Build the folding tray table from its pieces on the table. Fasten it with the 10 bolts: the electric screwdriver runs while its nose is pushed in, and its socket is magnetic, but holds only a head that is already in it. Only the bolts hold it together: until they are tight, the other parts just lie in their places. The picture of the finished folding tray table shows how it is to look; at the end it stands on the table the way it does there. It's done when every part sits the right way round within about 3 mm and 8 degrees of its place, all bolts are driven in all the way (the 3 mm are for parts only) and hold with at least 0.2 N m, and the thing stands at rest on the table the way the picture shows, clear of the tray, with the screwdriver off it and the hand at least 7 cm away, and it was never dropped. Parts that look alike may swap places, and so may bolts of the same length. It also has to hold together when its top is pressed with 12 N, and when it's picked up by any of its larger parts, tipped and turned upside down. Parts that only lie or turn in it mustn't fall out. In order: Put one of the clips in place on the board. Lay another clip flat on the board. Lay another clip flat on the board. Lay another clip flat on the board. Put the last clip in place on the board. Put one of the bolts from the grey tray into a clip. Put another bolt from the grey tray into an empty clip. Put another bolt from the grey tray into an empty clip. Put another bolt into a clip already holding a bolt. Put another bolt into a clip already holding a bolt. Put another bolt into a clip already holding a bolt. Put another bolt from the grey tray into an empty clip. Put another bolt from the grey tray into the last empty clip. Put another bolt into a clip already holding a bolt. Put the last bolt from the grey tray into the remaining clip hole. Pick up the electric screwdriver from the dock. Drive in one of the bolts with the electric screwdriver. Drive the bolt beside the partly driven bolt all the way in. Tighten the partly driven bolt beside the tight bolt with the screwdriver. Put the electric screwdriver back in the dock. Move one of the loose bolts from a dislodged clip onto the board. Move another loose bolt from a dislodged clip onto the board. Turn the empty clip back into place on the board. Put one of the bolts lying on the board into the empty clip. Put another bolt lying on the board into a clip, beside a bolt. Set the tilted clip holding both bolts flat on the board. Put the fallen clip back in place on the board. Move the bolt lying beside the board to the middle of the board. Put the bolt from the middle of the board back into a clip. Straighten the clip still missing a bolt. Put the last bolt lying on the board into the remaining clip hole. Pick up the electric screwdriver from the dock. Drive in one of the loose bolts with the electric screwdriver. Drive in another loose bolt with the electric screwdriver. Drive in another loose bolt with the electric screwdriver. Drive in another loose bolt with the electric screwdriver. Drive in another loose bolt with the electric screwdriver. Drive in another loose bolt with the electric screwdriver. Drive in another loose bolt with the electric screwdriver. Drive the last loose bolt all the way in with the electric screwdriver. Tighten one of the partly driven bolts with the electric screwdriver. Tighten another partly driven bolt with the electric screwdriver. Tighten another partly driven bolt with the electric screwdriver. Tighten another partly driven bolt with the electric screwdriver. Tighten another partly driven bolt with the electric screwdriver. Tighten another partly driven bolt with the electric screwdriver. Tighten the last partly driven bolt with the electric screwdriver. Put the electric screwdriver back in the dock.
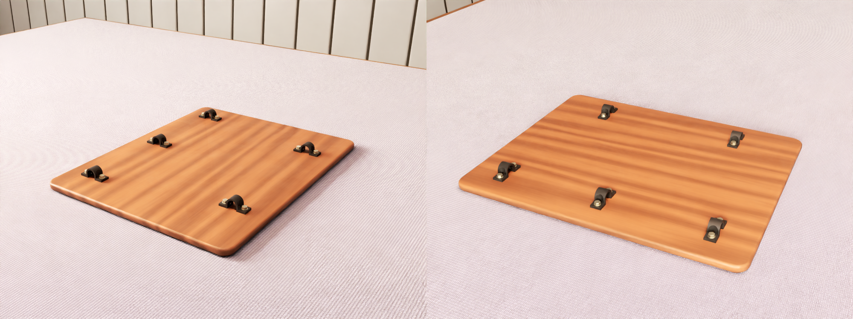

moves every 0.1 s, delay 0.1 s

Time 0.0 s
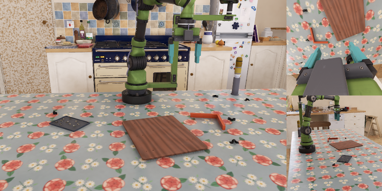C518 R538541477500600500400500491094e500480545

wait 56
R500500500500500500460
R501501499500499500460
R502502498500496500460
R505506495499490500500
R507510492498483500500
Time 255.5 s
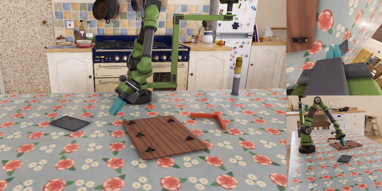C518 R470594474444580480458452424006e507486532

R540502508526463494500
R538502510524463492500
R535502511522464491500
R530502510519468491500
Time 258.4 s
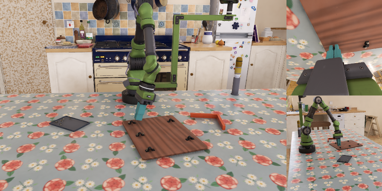C518 R492603480475596492530500405006e499485530

R497503499
R498503500
hold
R500502500
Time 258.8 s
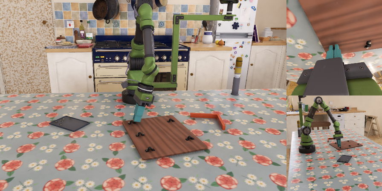C518 R491604480475596492530500405006e499486529

R501502500
R501502500
R500502500
R500503500
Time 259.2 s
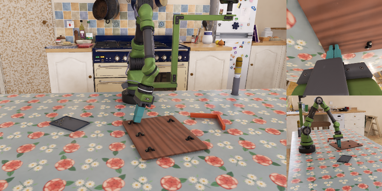C518 R491605480475596492530500405006e499486529

R500500500
hold
hold
hold
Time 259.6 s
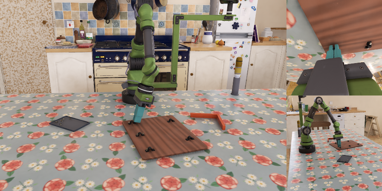C518 R491605480475596492530500405006e499486529

hold
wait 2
R500499500
R500498500
R500498500
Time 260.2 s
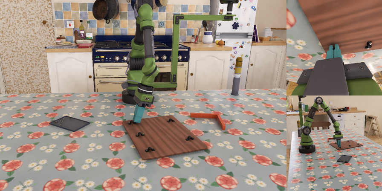C518 R491605480475596492530500405006e499486529

R500498500
R500499500
R500501500
hold
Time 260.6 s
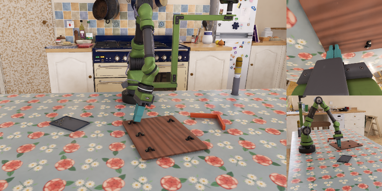C518 R491604480475596492530500405006e499486530

R500502501
R500502501
R500502500
R500502500
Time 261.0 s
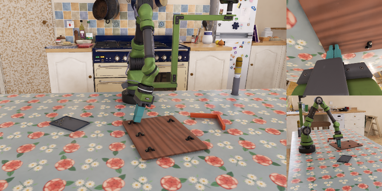C518 R491605480475596492530500405006e499486529

R500502500
R500502500
R500502500
R500502500
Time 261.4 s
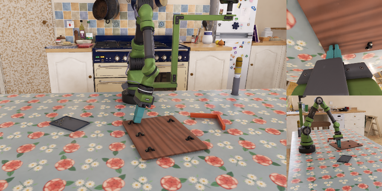C518 R491606480475596492530500405006e499486529

R500500500
hold
hold
hold
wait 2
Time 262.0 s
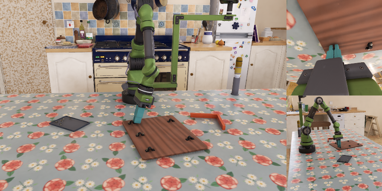C518 R491606480475596492530500405006e499486528

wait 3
R500500499
hold
R500500500500500500514
R500500500500500500506
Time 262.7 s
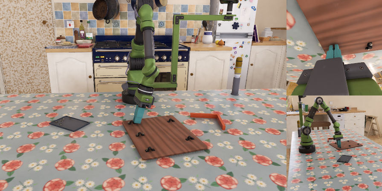C518 R491606480475596492530500405006e499486528

hold
hold
hold
hold
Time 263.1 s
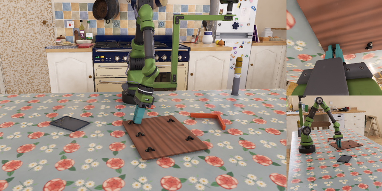C518 R491606480475596492530500405012e499486528

hold
hold
hold
hold
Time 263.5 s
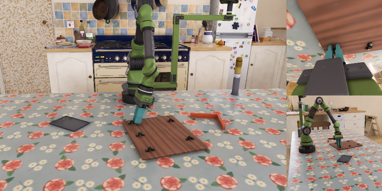C518 R491606480475596492530500405012e499486528

hold
hold
hold
hold
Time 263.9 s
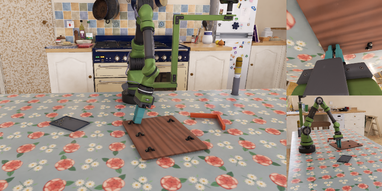C518 R491606480475596492530500405012e499486528

hold
hold
hold
hold
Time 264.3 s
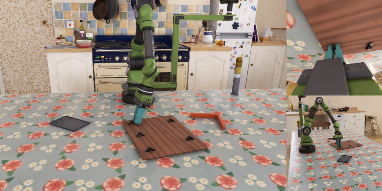C518 R491606480475596492530500405012e499486528

hold
hold
hold
hold
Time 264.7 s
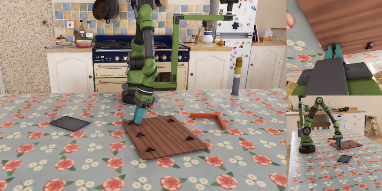C518 R491606480475596492530500405012e499486528

hold
hold
hold
hold
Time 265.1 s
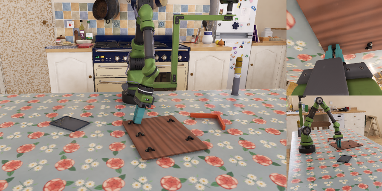C518 R491606480475596492530500405012e499486528

hold
hold
hold
hold
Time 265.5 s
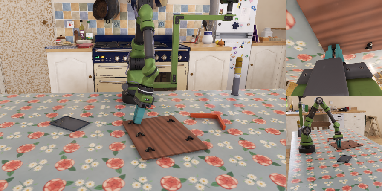C518 R491606480475596492530500405012e499486528

hold
hold
hold
hold
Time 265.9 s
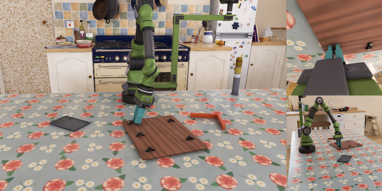C518 R491606480475596492530500405012e499486528

hold
hold
hold
hold
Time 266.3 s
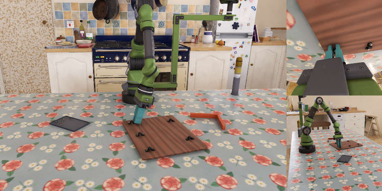C518 R491606480475596492530500405012e499486528

hold
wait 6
R500499500
R500495500
R500489500
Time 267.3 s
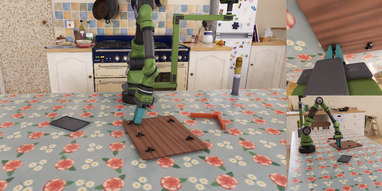C518 R491605480475596492530500405012e499486529

R499480500
R498475499498501499500
R494480495492503498500
R488488491487505497500
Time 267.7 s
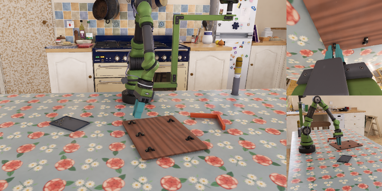C518 R491597479476596489529497404012e496482537

R480494485481508496500
R475497482476511495500
R479499486480509496500
R487500492488505497500
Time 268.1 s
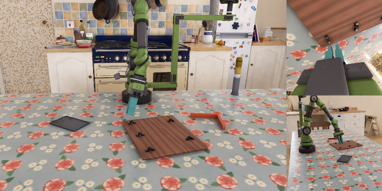C518 R482595473478591465516468407012e496481541

R491500495493504498500
R491499496494504498500
R491500497495503498500
R491503497495503498500
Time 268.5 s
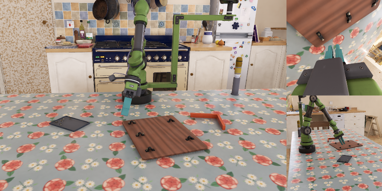C518 R478594471479587456510457410012e498481541

R491501496495504499500
R492499497495504499500e537510496
R491499497495504498500e538513495
R491497496494504498500
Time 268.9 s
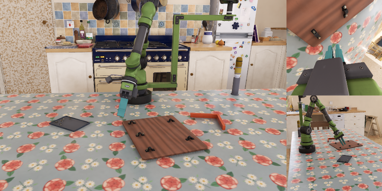C518 R475595470478585452505452413012e509484539

R490497495494504499500e528514493
R486498494493505498500
R470498490488511495500
R454497488485517492500
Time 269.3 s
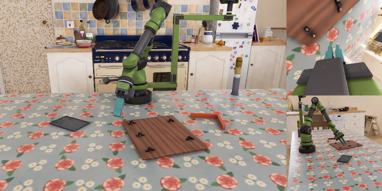C518 R469594467477580444496442418012e522492532

R446497492488519490500e479510465
R445500498493519487500
R445502502499519485500
R446502505503518484500e447493489
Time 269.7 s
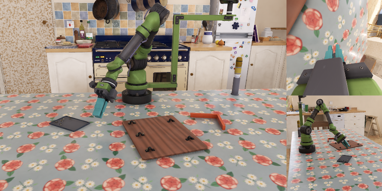C518 R446594465474575440465434433012e507493520

R451501507507517484500e457499490
R456502510510515483500
R459502511512515482500e470513481
R460503514515515480500
